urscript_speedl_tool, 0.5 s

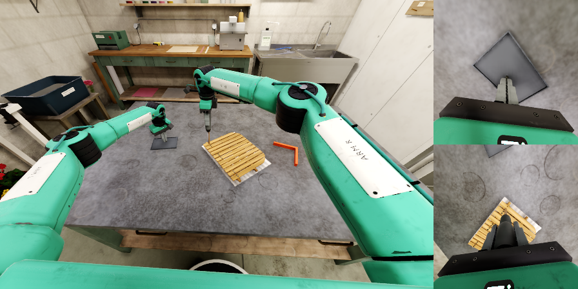R -42 408 597, 0 100 1, 12 -1 99, 34. L -316 585 655, -3 100 3, -70 0 -71, 2. Base. Camera 601, 0 69 72, 100 0 0

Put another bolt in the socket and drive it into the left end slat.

speedl(in_tool([0.000, 0.000, 0.007, 0.00, 0.00, 0.00]), a=5) # right
rq_move(198) # right
speedl(in_tool([0.111, -0.015, -0.049, 0.34, 0.45, -0.30]), a=5) # left
rq_move(255) # left
set_base([0.000, 0.000, 0.000])
